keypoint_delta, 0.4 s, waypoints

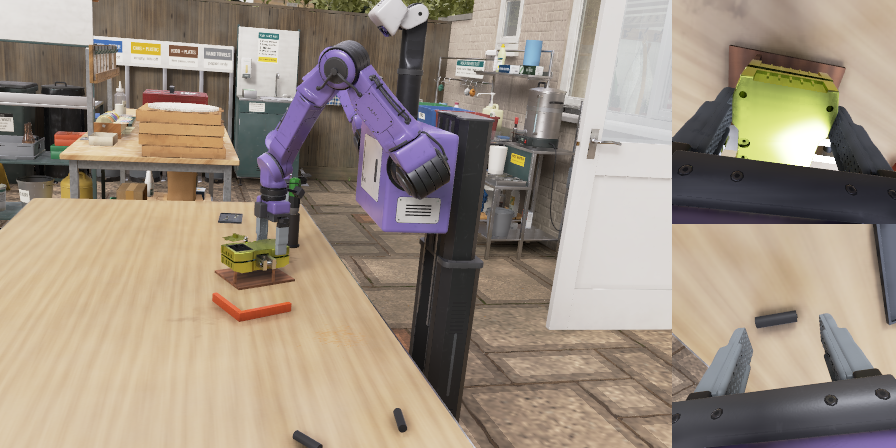R -172 497 2108, 0 100 0, -99 0 13, 66. L -134 478 1565, 0 100 -1, 57 -1 -82, 89. Base. Camera 1320, 2 25 97, 100 -7 0

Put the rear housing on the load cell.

R500500500 L501504500494501507505501491 B500500500
